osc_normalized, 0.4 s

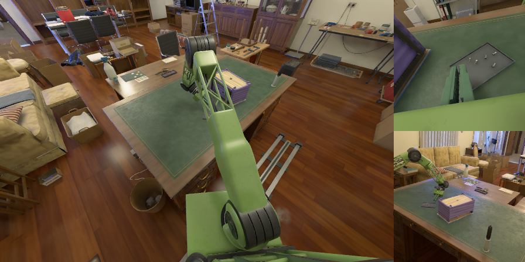R 862 8 51, -50 -70 -51, -81 59 -1, 6. Base. Head -5 50. Camera 17 188 737, 64 -6 -77, -9 -100 0

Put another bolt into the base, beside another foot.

[0.243, -0.169, 0.436, 0.071, -0.236, -0.199, 1.00, 0.000, 0.000, 0.000, 0.000, 0.000]
